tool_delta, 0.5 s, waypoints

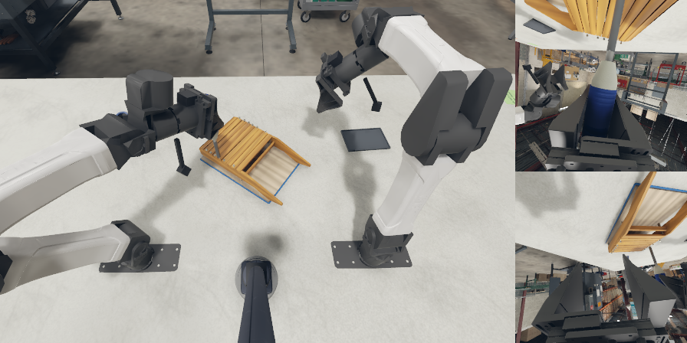R 188 455 540, -63 76 18, -27 1 -96, 70. L -109 428 430, 53 39 75, -81 -1 58, 37. Camera 1392, 0 84 55, 100 0 0

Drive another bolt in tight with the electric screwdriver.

R500500500 L504499504500502499490
